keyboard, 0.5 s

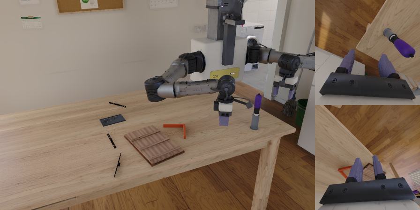R 274 556 968, 0 100 0, -18 0 -98, 28. L 625 527 1165, 0 100 -1, -70 1 71, 62. Base. Camera 763, -2 43 90, 100 4 0

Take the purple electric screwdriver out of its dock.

L> a74 r19 w45 e18
